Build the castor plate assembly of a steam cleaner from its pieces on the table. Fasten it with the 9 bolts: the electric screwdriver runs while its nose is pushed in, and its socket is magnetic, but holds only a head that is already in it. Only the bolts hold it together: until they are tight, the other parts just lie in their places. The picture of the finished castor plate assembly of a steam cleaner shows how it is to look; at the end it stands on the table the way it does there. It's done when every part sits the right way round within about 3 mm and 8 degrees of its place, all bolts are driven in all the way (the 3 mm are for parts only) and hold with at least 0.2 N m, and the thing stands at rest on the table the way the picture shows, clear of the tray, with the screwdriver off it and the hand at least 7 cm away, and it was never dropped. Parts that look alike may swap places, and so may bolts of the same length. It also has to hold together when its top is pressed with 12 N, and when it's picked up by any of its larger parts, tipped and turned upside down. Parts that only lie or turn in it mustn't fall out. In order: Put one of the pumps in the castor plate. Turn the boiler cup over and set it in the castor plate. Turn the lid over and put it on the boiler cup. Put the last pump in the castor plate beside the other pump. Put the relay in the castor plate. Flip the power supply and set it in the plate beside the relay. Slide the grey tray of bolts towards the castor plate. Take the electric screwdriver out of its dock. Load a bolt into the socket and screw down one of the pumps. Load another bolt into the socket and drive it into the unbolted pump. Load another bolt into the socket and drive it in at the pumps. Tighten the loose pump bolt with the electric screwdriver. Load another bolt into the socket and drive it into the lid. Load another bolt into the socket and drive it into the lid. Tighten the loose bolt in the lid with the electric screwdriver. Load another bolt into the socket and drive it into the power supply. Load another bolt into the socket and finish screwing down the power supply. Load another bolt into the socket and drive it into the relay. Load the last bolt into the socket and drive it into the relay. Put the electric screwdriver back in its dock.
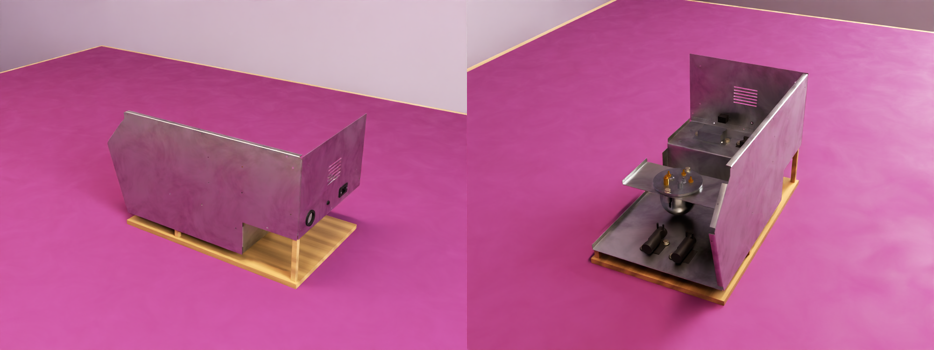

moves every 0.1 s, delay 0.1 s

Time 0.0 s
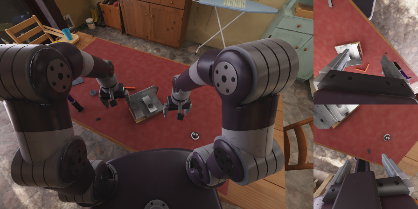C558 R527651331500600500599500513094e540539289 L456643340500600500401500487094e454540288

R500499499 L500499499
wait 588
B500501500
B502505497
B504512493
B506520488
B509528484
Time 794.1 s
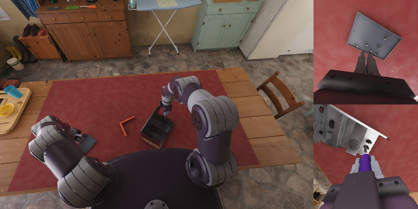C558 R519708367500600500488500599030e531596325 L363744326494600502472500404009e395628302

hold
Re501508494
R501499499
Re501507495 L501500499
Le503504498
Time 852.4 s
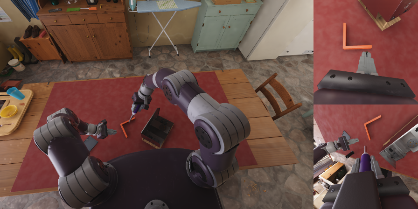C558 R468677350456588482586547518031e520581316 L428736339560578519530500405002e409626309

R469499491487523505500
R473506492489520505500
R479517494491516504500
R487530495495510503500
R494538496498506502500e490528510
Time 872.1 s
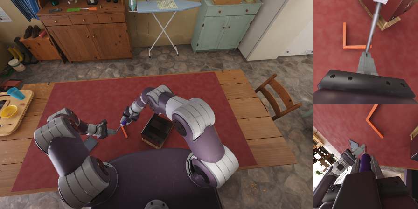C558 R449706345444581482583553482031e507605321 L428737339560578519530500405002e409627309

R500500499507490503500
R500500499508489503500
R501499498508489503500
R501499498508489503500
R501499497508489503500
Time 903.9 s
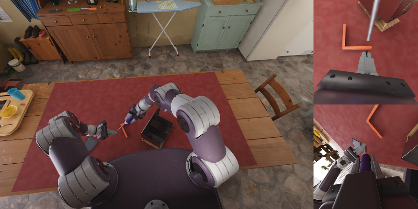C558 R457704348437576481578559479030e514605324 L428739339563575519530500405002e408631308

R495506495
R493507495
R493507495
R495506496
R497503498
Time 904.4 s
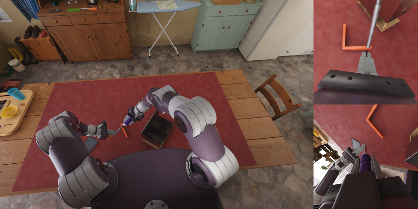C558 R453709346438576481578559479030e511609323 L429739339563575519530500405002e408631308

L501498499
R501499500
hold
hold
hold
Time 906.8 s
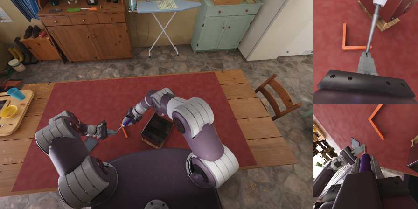C558 R451710345438576481578562492030e510611322 L428739339563575519530499405002e408631308

R500498498508490504500
R500498497508489504500
R500498497508489503500
R501499497508489504500
R501500498508489504500
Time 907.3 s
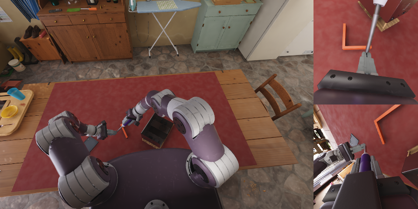C558 R451710345438576481575565516030e511611321 L428739339563575519530499405002e408631308

R501501498508489504500
R500500499508489503500
R500499499508489503500
R500499499508490503500
R500499498508490504500
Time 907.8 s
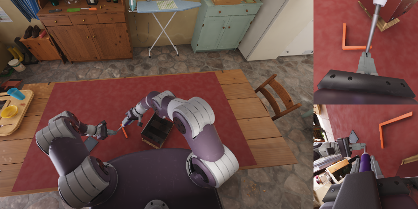C558 R451710345438576481566564539030e512612320 L428739339563575519530499405002e408631308

R500499498508489504500
R500498498511485505500
R500499498515482506500
R501499498516480506500
R502499498516479506500
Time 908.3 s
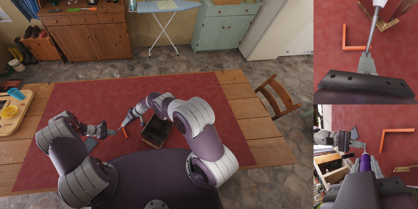C558 R451710345438576481549556567030e513614319 L428739339563575519530499405002e408631308

R502499498516479506500
R502498499516479506500
R502498499516479506500
R502499499516479506500
R501498499516479506500
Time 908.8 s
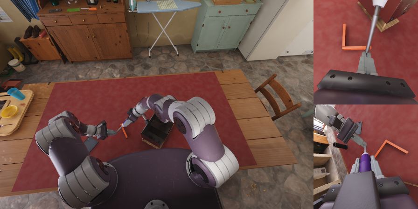C558 R452711345438576481514535593030e514616317 L428739339563575519530499405002e408631308

R500498499516479506500e500502500
R500498498516479506500
R501498498516480505500e499501501
L502499500
R501498499501497501500e497498505
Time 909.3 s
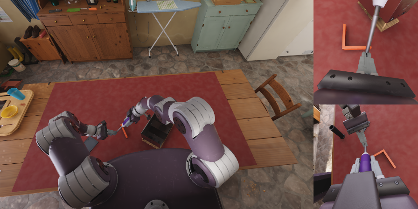C558 R451711346438576481478506597030e514617317 L428739339564575519530499405002e408631308

hold
hold
R501499498
hold
hold
hold
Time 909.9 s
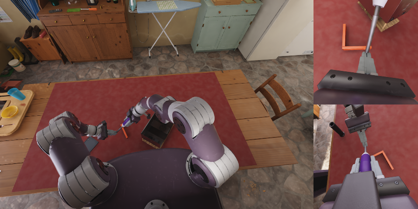C558 R451711346438576481478506597030e514617318 L428740339563575519530499405001e408632308

hold
hold
hold
R501498498499500501500
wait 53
L501499499500500500514
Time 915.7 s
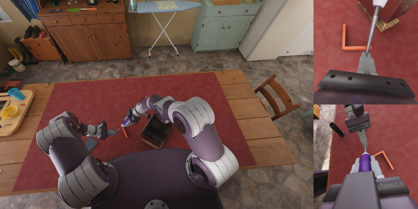C558 R451711346438576481478506597030e514617317 L428739339563575519530499404001e408632308

L501499499500500500508
hold
L501499500
hold
R503497499
R504495499 L500499498500499501500
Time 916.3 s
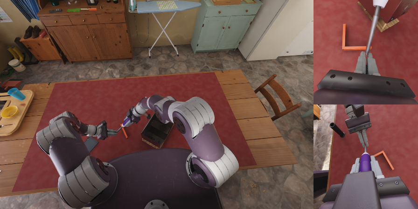C558 R451711346438576481478506597030e514617317 L428740339564575519530499404008e408632308

R506490500 L496498496498496501500
R509485501500500499500 L490496492494493502500
R515479503501500497500 L480493487489487505500
R522475505501500495500 L472490483484481507500
R531474505502501492500 L463487479480475509500
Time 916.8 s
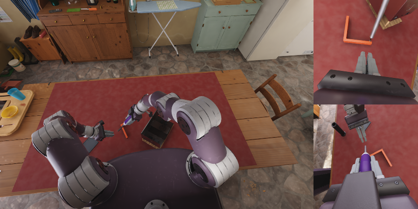C558 R458703347441578482478507597030e517608317 L420737334555581519547488412008e404625306

R539474506503501490500 L457485475477471511500
R545474505504501488500 L455484474477469512500
R548474505504501486500 L454483473478468512500
R549474506503501485500 L454484472480467513500
R549473507503501485500 L454485470482466514500
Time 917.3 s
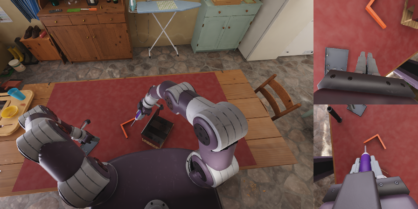C558 R480690351459590488482504598030e525589314 L397730321530595509588476459008e396609302

R550473509504501485500 L456485469484465515500
R551473509504501484500 L459486469486466515500
R551474509504502484500 L465488474489471514500
R550475508504502485500 L471491480491478511500
R545479508504501486500 L481496487493485508500
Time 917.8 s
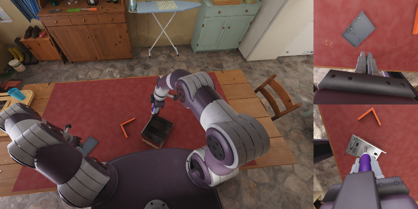C558 R505677355484599496486502599030e532574310 L377724308506600497599495514008e391600298

R539484507503501487500 L489499492495492505500
R530493506503501490500 L495500497498497503500
R522499504502501493500
R513505501501500496500
R506505500
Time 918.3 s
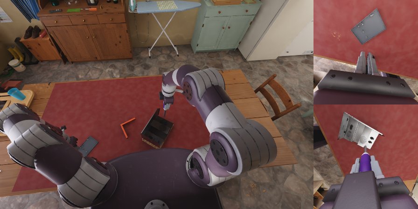C558 R519675358499600500487500599030e534571309 L373724306502600493598500522008e390600297

R502503499
hold
hold
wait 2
R502500499 L501500499
R502505499e500508500 L501505499
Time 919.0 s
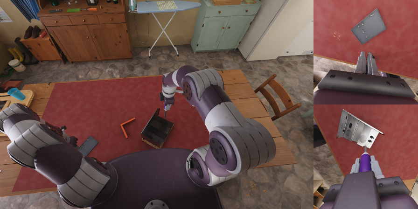C558 R519676358499600500487500599030e534572309 L373724306502600493598500522008e390601298

R501512499e500515499 L501512499
R501519499e500522499 L502519499
R501524499e500526500 L501524499
R501529499e500530500 L501529499
R501531499e500533500 L501532499
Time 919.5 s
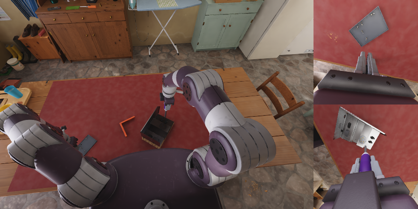C558 R519677358499600500487500599030e534573309 L373725306502600493598500522008e390601298

R501532499e500534500 L501533499
R501531499e500532500 L501531500
R501527499e500529500 L501528499
R501523499e500525500 L500523499
R501517499 L501517499
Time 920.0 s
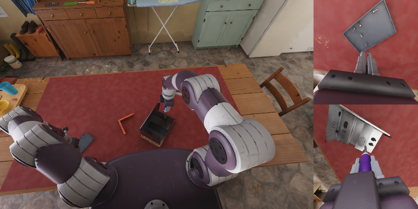C558 R519681358499600500487500599030e534577309 L374729306502600493598500522008e390605298

R502510499e500511500 L501509500
hold
hold
R501497499
hold
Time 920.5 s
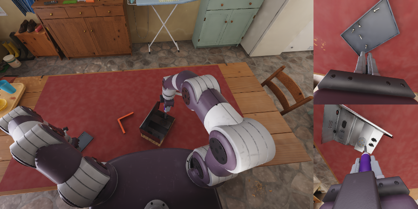C558 R519681358499600500487500599030e534577309 L373729306502600493598500522008e390605298

hold
hold
hold
hold
hold
hold
hold
hold
hold
L501499499
hold
hold
hold
hold
hold
hold
hold
hold
hold
hold
L501499499
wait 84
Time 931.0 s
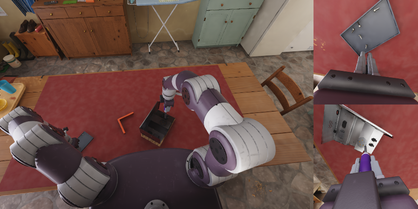C558 R519681358499600500487500599030e534577309 L374729306502600493598500522008e390605298

hold
hold
hold
hold
hold
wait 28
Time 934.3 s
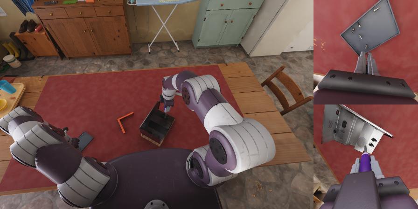C558 R519681358499600500487500599030e534577309 L374729306502600493598500522008e390605298

hold
hold
hold
hold
hold
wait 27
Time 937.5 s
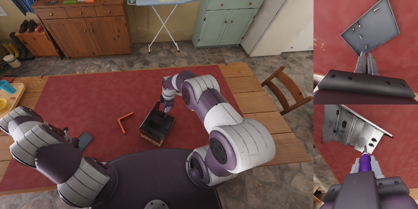C558 R519681358499600500487500599030e534577309 L374729306502600493598500522008e390605298

hold
hold
hold
hold
hold
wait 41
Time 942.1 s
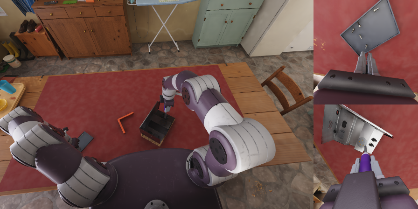C558 R519681358499600500487500599030e534577309 L374729306502600493598500522008e390605298

hold
hold
hold
hold
hold
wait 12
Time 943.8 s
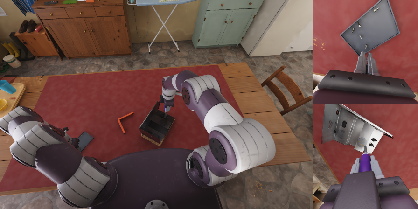C558 R519681358499600500487500599030e534577309 L374729306502600493598500522008e390605298

hold
hold
hold
hold
hold
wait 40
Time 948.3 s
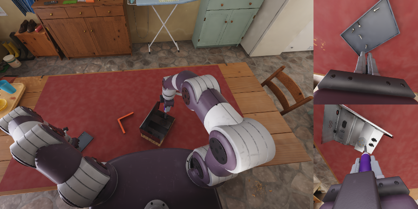C558 R519681358499600500487500599030e534577309 L374729306502600493598500522008e390605298

R501499499
R501501500
R501503501
R501506501
R501507500
R501507500
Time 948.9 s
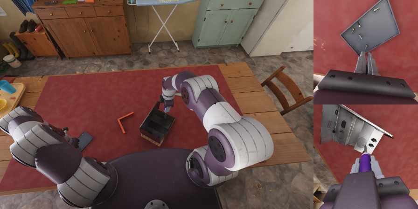C558 R519684359499600500487500599030e534579310 L374729306502600493598500522008e390605298

R501507499
R501505499
R501503499
R501501499
R501501499
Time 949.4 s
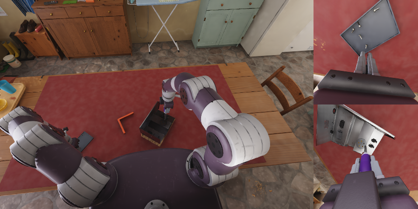C558 R519687359500600500487500599030e534581311 L374729306502600493598500522008e390605298

hold
R501500499
R501499499
hold
hold
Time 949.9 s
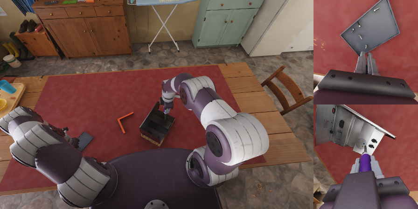C558 R519688359499600500487500599030e534582311 L374729306502600493598500522008e390605298

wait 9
R501499499
R500500499
hold
R500499499
hold
hold
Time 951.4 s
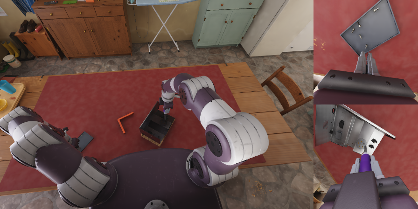C558 R519688359500600500487500599030e533582312 L374729306502600493598500522008e390605298

R502500499
hold
R501499500
R501499501
R500499501
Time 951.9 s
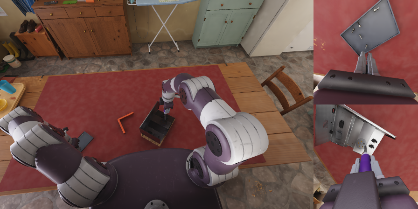C558 R519688359500600500487500599030e533582312 L374729306502600493598500522008e390605298

R499500500
R499500498
hold
R501500497
R502501497
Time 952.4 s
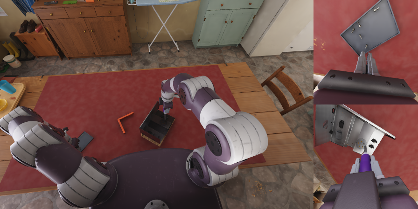C558 R518688359500600500487500599030e533582312 L373729306502600493598500522008e390605298

R503501498
hold
R502501500
R501501501
R500501500
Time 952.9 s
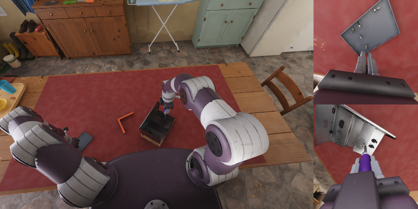C558 R519688359499600500487500599030e534582312 L374729306502600493598500522008e390605298

hold
R499501498
R500501498
R501501497
hold
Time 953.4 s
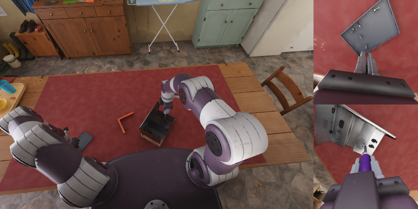C558 R519688359500600501487499599030e533582312 L374729306502600493598500522008e390605298

R502503499
R502504500
hold
R501503499
hold
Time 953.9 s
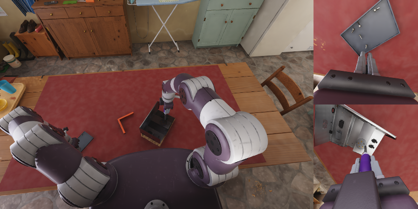C558 R519689359500600500487500599030e533582312 L374729306502600493598500522008e390605298

hold
hold
R501503499
hold
hold
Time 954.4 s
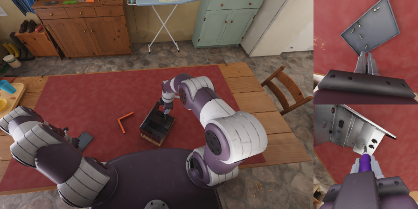C558 R519689359500600500487500599030e533582313 L374729306502600493598500522008e390605298

hold
hold
hold
hold
hold
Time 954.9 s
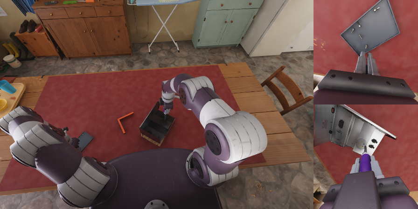C558 R519689359500600500487500599030e533582313 L374729306502600493598500522008e390605298

hold
hold
hold
hold
hold
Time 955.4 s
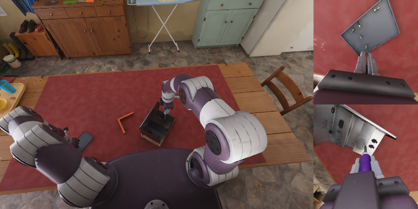C558 R519689359500600500487500599030e533583313 L374729306502600493598500522008e390605298

hold
hold
hold
hold
hold
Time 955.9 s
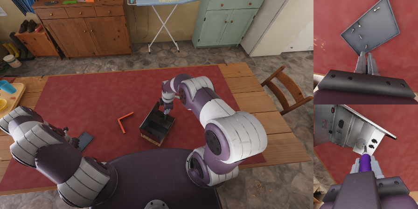C558 R519689359500600500487500599030e533583313 L374729306502600493598500522008e390605298

R501501498
R502499499
R502496499500499500500
R502496500500498500500
R501495500500498500500
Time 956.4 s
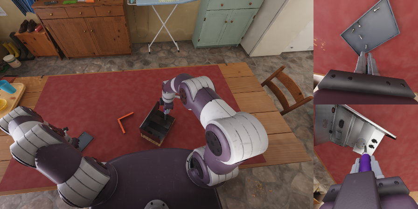C558 R519689358499600500486500599030e534582312 L374729306502600493598500522008e390605298

hold
R501496499501499500500
R501498499500498500500
R501499499
hold
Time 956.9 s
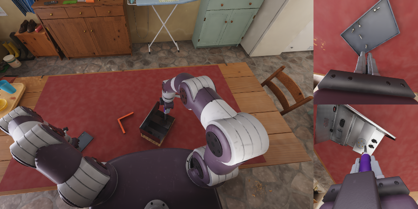C558 R519688359500600500483500599030e534581312 L374729306502600493598500522008e390605298

hold
hold
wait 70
L501499500500500500503
L500501502501500500500
L499503506503500501500
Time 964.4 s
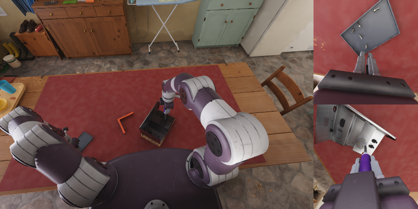C558 R519688359500600500483500599030e534582312 L374729306502600493598500522011e390606298

L498506511506499501500
L496508515508499502500
L495510514508500502500
L497510511507500501500
L499510506
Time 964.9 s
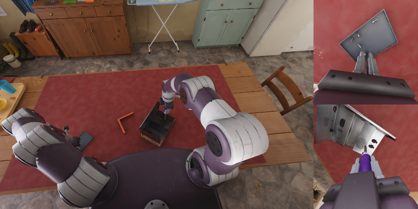C558 R519688359500600500483500599030e534581312 L372734312500600504597499522011e390611298

L500508502
L500505501
L501503500
L501500500
hold
